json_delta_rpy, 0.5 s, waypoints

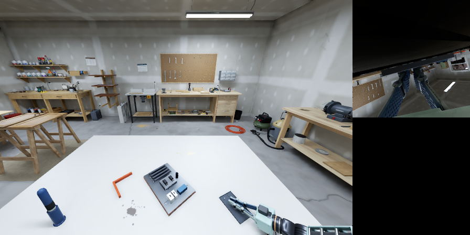R 458 -191 21, 69 66 -31, -69 72 -1, 11. Base. Camera 13 135 721, 93 0 -37, 0 -100 0

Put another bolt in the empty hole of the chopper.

{"arm": {"position": {"x": 0.3, "y": -0.3, "z": -1.2}, "rotation": {"roll": 0.2, "pitch": 0.4, "yaw": 0.0}, "grip": 0.00}, "base": {"forward": 0.2, "left": -0.2, "turn_left": 0.0}}
